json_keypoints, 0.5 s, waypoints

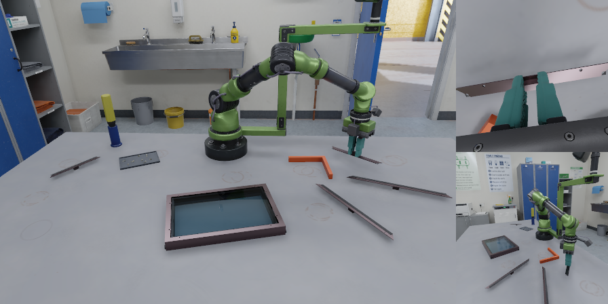R 62 477 41, 0 0 -100, 65 76 0, 17. Camera 1145 189 581, -88 -14 -45, -14 99 -4
{"arm": {"points": [61.9, 477.4, 161.3, 50.3, 463.1, 41.3, 74.0, 491.0, 41.3]}}

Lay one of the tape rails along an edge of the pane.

{"arm": {"points": [196.2, 358.7, 195.5, 187.9, 352.3, 75.6, 204.4, 364.2, 75.5]}}
